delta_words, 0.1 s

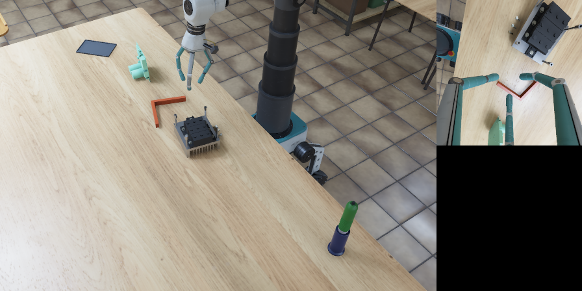R -83 1001 1274, -10 99 -3, -91 -11 -39, 52, tips 0 -32 199, 28 16 199, -28 16 199. Base. Camera 1141, 1 72 69, 100 -1 0

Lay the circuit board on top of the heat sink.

R left 45 up 7 away 46 tipaway 1 tipright 3 open 13t500492500i507504500m493504500
